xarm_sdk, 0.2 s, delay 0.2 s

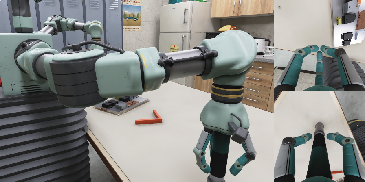R 347 -678 145, 1 -1 -100, -40 91 -1, 48, tips 0 -32 147, 27 16 147, -27 16 146. L 412 299 209, 0 1 -100, 67 -74 -1, 7, tips 0 12 147, 10 -6 147, -10 -6 147. Base. Camera -9 -930 421, 48 83 -27, 87 -50 1
right.set_servo_cartesian([346.6, -678.1, 144.6, -179.5, 0.4, -156.1])
right.set_gripper_position(285)
right.move_thumb(0.0, -32.0, 146.7)
right.move_index(27.4, 16.0, 146.6)
right.move_middle(-27.3, 15.9, 146.4)
left.set_servo_cartesian([412.4, 298.8, 208.6, -179.7, -0.2, 42.4])
left.set_gripper_position(45)
left.move_thumb(0.0, 12.0, 146.7)
left.move_index(9.7, -5.7, 146.5)
left.move_middle(-10.4, -5.7, 146.7)
base.move(0.0, 0.0, 0.0)

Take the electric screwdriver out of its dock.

right.set_servo_cartesian([346.3, -677.2, 139.3, -179.4, 0.4, -156.2])
right.set_gripper_position(287)
right.move_thumb(0.0, -32.1, 146.7)
right.move_index(27.7, 16.1, 146.7)
right.move_middle(-27.6, 16.1, 146.5)
left.set_servo_cartesian([412.2, 299.2, 208.5, -179.7, -0.2, 42.4])
left.set_gripper_position(47)
left.move_thumb(0.0, 11.7, 147.0)
left.move_index(10.0, -5.9, 146.7)
left.move_middle(-10.7, -6.0, 146.9)
